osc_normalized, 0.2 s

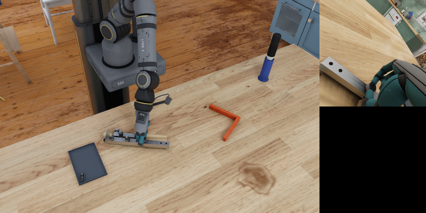R 513 -103 32, 0 1 -100, 71 -70 0, 5, tips 14 27 90, 16 52 91, 6 37 55. Base. Camera 1116 -384 846, -62 36 -70, 49 87 1

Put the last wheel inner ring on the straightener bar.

[0.002, -0.004, -0.018, 0.000, 0.000, 0.000, 0.96, 0.000, 0.000, 0.000, 0.000, 0.000, 0.000, 0.000, 0.000, 0.000, 0.000, 0.000, 0.000]
